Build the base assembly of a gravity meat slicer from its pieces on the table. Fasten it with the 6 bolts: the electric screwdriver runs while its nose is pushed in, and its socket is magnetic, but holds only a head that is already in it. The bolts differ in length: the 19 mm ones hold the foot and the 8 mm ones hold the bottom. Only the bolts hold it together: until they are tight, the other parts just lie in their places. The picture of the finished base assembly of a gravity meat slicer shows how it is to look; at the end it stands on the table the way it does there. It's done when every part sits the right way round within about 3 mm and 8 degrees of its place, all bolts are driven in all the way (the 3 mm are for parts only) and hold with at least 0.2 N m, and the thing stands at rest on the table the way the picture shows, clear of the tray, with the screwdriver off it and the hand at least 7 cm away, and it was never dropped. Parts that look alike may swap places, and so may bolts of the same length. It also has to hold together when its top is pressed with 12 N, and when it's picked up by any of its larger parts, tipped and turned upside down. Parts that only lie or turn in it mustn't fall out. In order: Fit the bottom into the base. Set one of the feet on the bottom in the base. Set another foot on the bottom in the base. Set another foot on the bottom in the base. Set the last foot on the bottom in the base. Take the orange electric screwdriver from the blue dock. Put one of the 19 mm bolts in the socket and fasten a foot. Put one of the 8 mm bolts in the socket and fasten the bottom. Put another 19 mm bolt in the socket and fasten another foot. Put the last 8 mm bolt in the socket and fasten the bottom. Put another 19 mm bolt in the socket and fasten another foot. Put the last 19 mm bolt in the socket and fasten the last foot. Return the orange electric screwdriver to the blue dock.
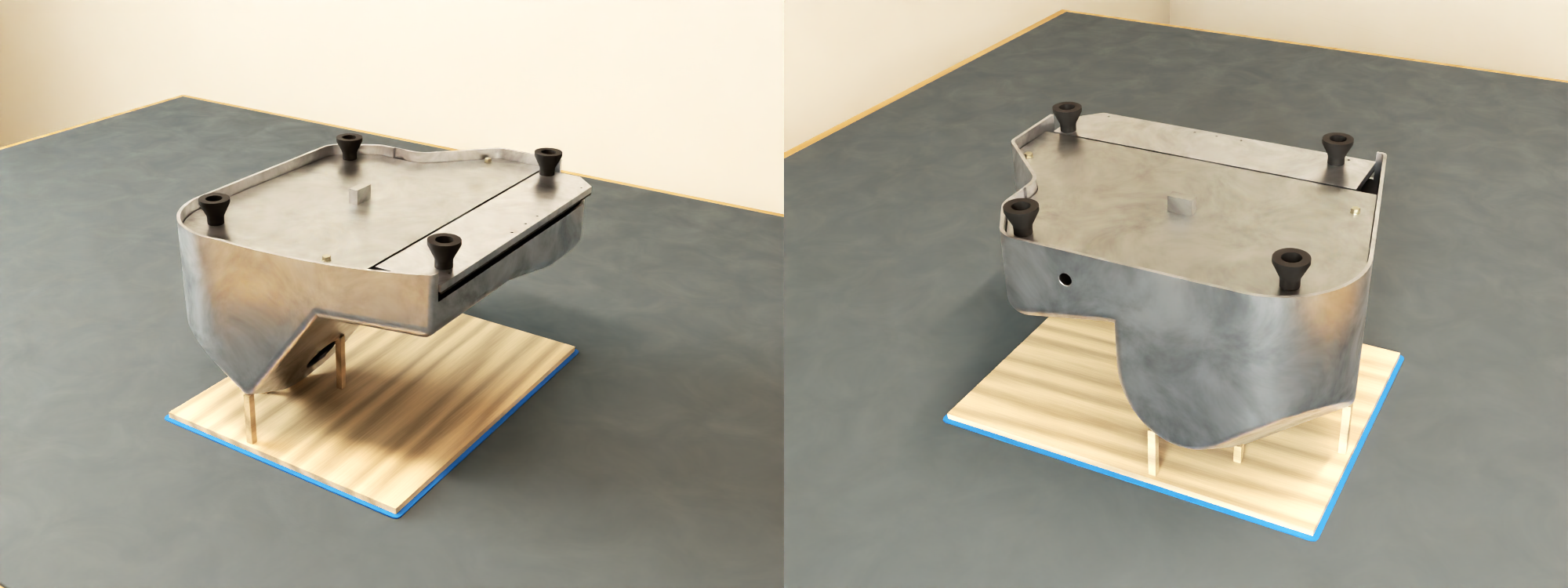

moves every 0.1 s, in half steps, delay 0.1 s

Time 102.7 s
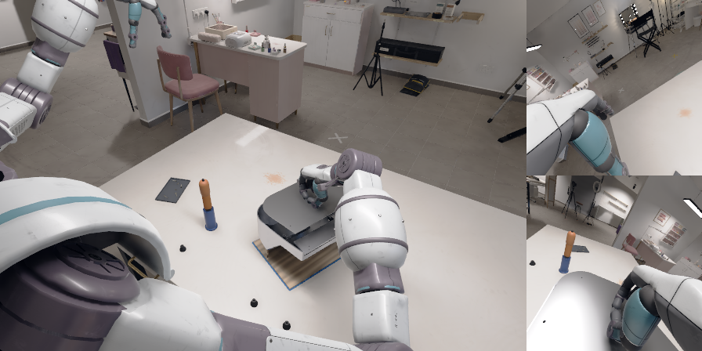C539 R538670424487599504457491590000t524545633i528567636m509555579e550645291 L407573526500600500442500419119t521514652i530370654m506370654e331598452

R498520500
R498520500502498500500
R498518500
R498516500
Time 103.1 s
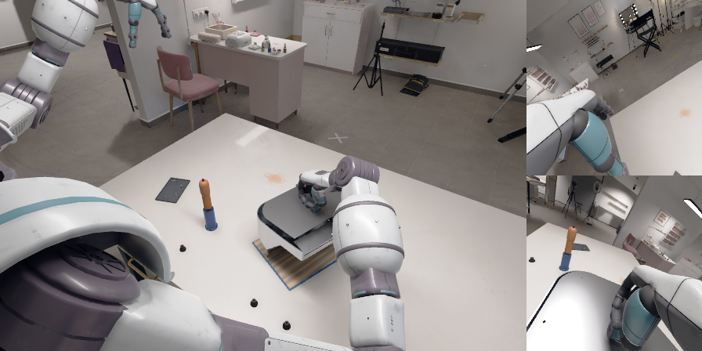C539 R538674424487599505457490590000t524545633i528567636m509555579e549647290 L407573526500600500442500419119t521514652i530370654m506370654e331598452

R500514500
R500510500
R496506498
R492504497
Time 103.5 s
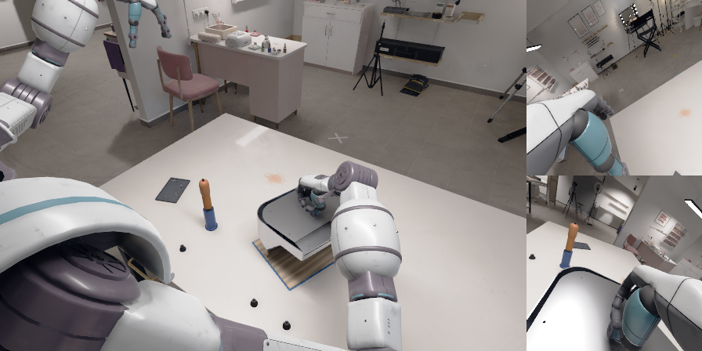C539 R537679424487599506456489589000t524544633i528567636m509555579e548649290 L407573526500600500442500419119t521514652i530370654m506370654e331598452

R490500497
R490496499
R492494498
R492496498
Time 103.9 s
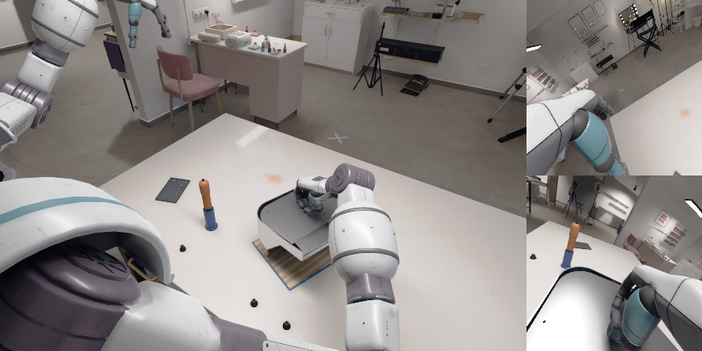C539 R536680424488599506456489589000t524544633i528567636m509555579e547649289 L407573526500600500442500419119t521514652i530370654m506370654e331598452

R494496498
R494496498
R494496498
hold
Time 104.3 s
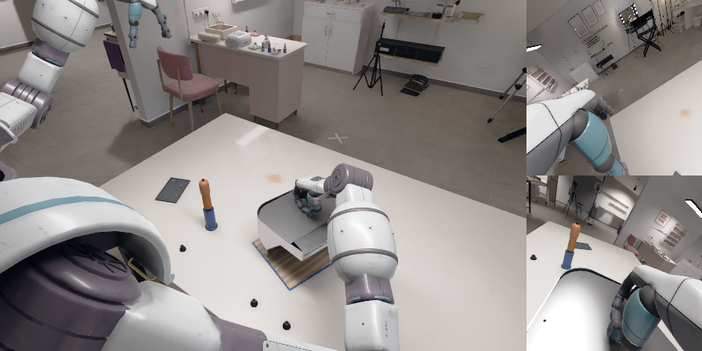C539 R535680424488599506456489589000t524545633i528567636m509555579e547650289 L407573526500600500442500419119t521514652i530370654m506370654e331598452

R494496498
hold
hold
hold
Rt505515492
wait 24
R494498498
R494500498498498502500
R496500498498498504500
R496500498498498504500
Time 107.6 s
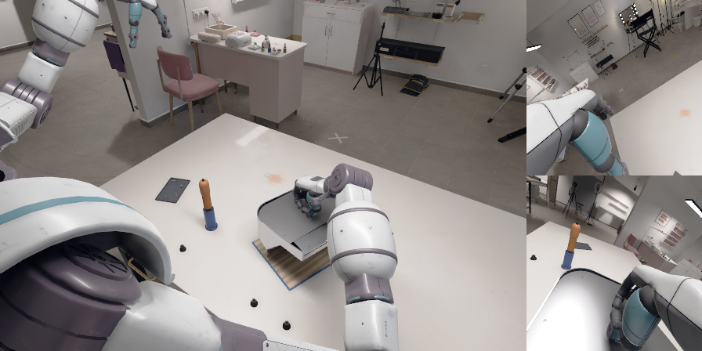C539 R534680424487599505456489589000t524544633i528567636m509555579e547650290 L407573526500600500442500419119t521514652i530370654m506370654e331598452

R496502498496500504500
R494502500
hold
R494498502
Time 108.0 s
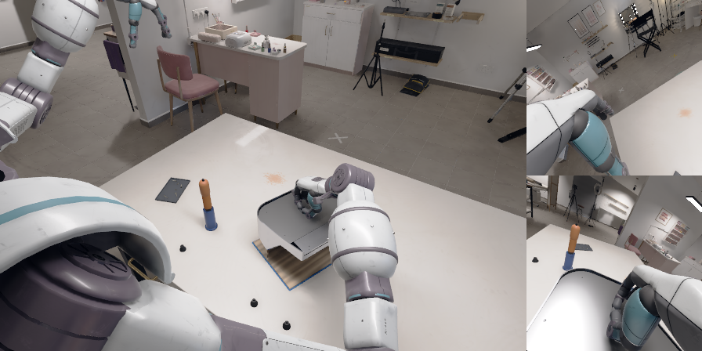C539 R534681424484599503456490589000t524544633i528567636m509555579e547650291 L407573526500600500442500419119t521514652i530370654m506370654e331598452

R494498502
R496498502
R496500500
R498502500
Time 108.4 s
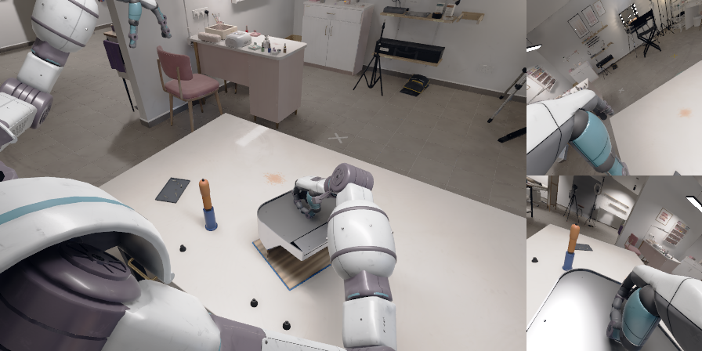C539 R534681425484599503456490589000t524544633i528567636m509555579e546650292 L407573526500600500442500419119t521514652i530370654m506370654e331598452

R498502498
R498500498
hold
hold
hold
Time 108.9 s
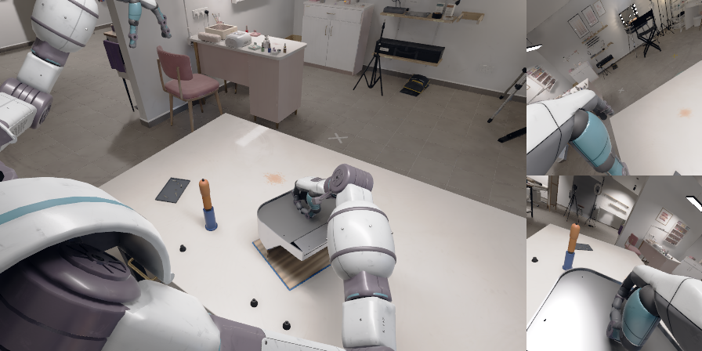C539 R534682425484599503456490589000t524544633i528567636m509555579e546650291 L407573526500600500442500419119t521514652i530370654m506370654e331598452

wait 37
Rt504515492
hold
hold
hold
hold
hold
hold
hold
R498502500t502509496i501491495
Rt500501500i500499500
Rt500499500i500501500
hold
Rt500499500i500501500
Ri500501500
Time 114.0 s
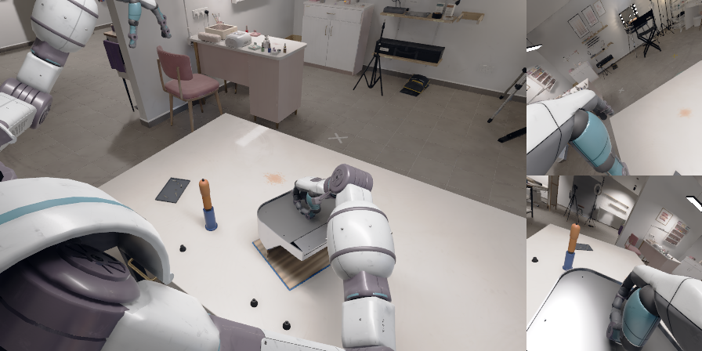C539 R534682425484599503456490589000t524543633i527568636m509555579e546650292 L407573526500600500442500419119t521514652i530370654m506370654e331598452

Rt501495500i500505500
Rt501492501i499510499m500499506
Rt501491501i499508499m500498509
Rt500493500m500498509
Rm500500508
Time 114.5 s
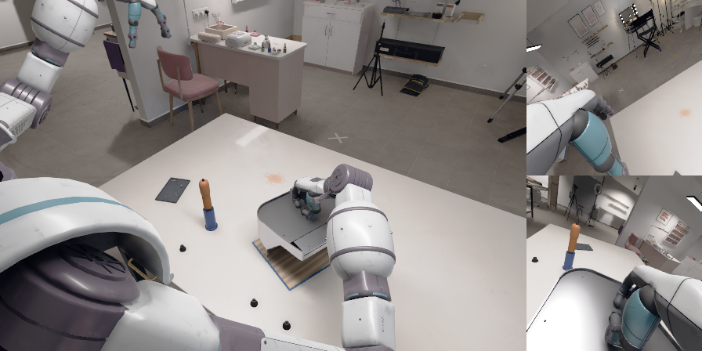C539 R534682425484599503456490589008t525537633i527577635m509554584e546650292 L407573526500600500442500419119t521514652i530370654m506370654e331598452

hold
Rm500501504
hold
Rt499499501
